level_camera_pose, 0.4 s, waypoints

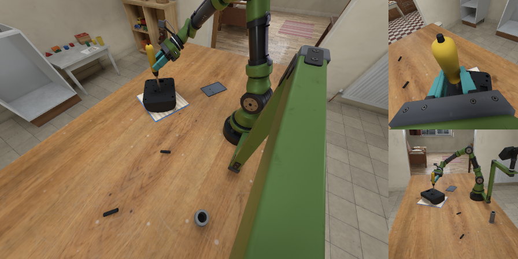R -182 311 593, -76 53 -37, -43 0 90, 33. Camera 537, 0 81 59, 100 0 0
R455578398424553463457500590033

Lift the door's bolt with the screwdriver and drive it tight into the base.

R453575399423553463457500590001
